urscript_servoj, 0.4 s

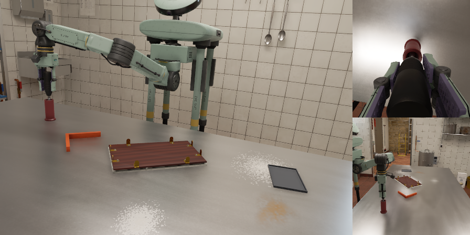R joints 7 112 85 80 69 100 -100, 592 -424 155, 1 2 -100, 19 -98 -2, 34. Torso joints 539. Base. Camera 1494 492 403, -91 -30 -29, -34 94 8
servoj([0.1236, 1.9556, 1.4814, 1.3881, 1.2129, 1.7438, -1.7474])
rq_move(184)
set_torso([0.539])
set_base([0.000, 0.000, 0.0000])

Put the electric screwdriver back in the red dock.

servoj([0.1129, 1.9254, 1.5047, 1.4275, 1.2345, 1.7041, -1.7628])
rq_move(254)
